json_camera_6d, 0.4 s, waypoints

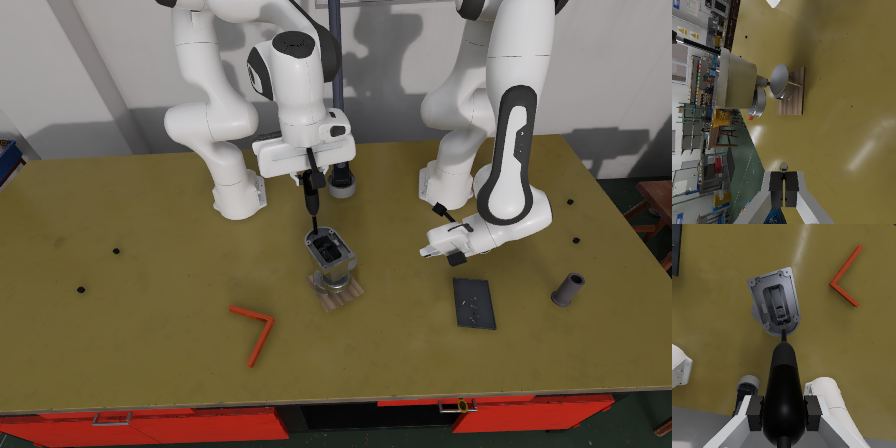R -58 -102 785, 3 67 74, -96 23 -16, 33. L 226 71 898, -83 38 40, 51 25 82, 2. Camera 884, -4 -67 -74
{"right": {"position": [-0.058, -0.102, 0.785], "rotation": [0.281, 0.705, -0.652, -0.959, 0.230, -0.164], "gripper": 0.033}, "left": {"position": [0.226, 0.071, 0.898], "rotation": [-0.212, -0.890, 0.404, 0.514, 0.250, 0.821], "gripper": 0.002}}

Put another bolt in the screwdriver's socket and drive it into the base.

{"right": {"position": [-0.057, -0.099, 0.788], "rotation": [0.280, 0.704, -0.653, -0.959, 0.232, -0.161], "gripper": 0.023}, "left": {"position": [0.197, 0.062, 0.890], "rotation": [-0.318, -0.948, -0.016, 0.288, -0.112, 0.951], "gripper": 0.000}}
